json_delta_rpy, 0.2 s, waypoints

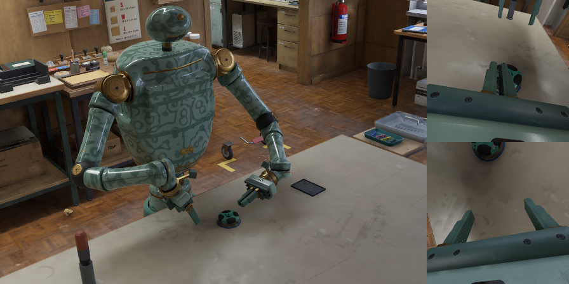R 431 -199 865, 0 42 -91, 100 1 0, 90. L 457 17 835, 8 -96 -26, -100 -7 -5, 6. Base. Camera 1682 -1003 1797, -73 54 -41, 61 79 -4

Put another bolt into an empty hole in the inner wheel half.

{"right": {"position": {"x": 0.1, "y": 0.0, "z": -0.2}}, "left": {"position": {"x": -0.1, "y": -19.9, "z": -8.3}, "rotation": {"roll": -4.3, "pitch": 2.4, "yaw": 0.9}}, "base": {"forward": -0.1, "left": -0.1, "turn_left": 0.0}}
